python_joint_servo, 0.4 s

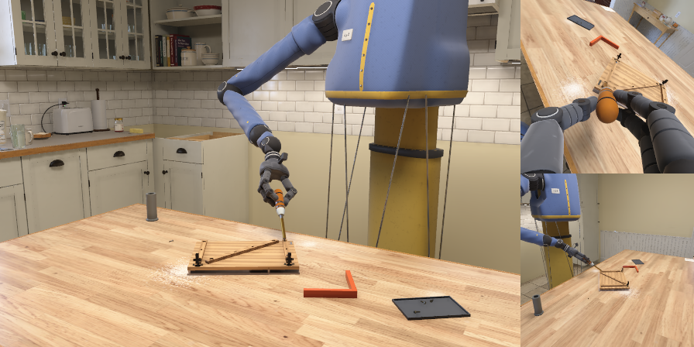R joints 43 48 -97 120 0 -25 116, 530 33 134, 37 72 -59, 93 -23 30, 18, tips 0 -25 175, 15 18 177, -15 12 176. Torso joints 934. Base. Camera 1419 1311 523, -53 -83 -19, -84 54 0
arm.servo_j([0.745, 0.842, -1.701, 2.087, 0.004, -0.440, 2.026])
arm.gripper.move(0.018)
arm.move_thumb(0.000, -0.025, 0.175)
arm.move_index(0.015, 0.018, 0.177)
arm.move_middle(-0.015, 0.012, 0.176)
torso.move(0.934)
base.move(0.000, 0.000, 0.000)

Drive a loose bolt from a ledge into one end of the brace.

arm.servo_j([0.724, 0.876, -1.682, 2.126, 0.007, -0.457, 2.132])
arm.gripper.move(0.003)
arm.move_thumb(0.000, -0.005, 0.167)
arm.move_index(0.015, -0.003, 0.168)
arm.move_middle(-0.015, 0.006, 0.174)
